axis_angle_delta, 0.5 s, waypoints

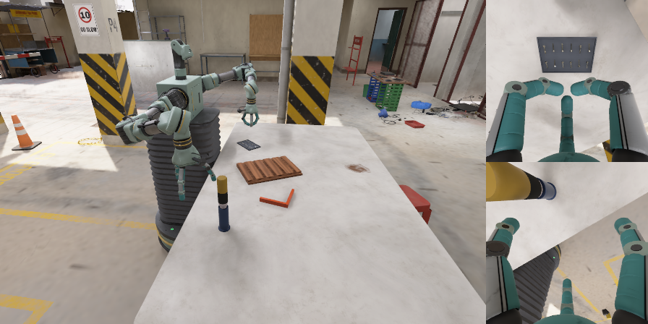R 288 -689 207, 7 3 -100, -90 -44 -7, 142, tips 0 -82 146, 71 41 147, -70 41 146. L 410 143 136, -1 0 -100, -95 31 1, 13, tips 0 15 132, 12 -7 132, -13 -7 133. Base. Camera 585 -1430 702, -13 88 -47, 99 14 0

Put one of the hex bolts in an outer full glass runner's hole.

right position: 0.0 0.0 0.0; thumb: 0.0 -0.1 0.1; index: 0.0 0.0 0.0; middle: 0.0 0.0 0.0
left position: -0.7 1.1 -2.5; rotation: 0.01 -0.02 1.00 26.0; gripper: 1.3; thumb: 0.0 0.0 0.1; index: 0.0 0.0 0.0; middle: 0.0 0.0 0.0
base: 0.0 0.0 0.0
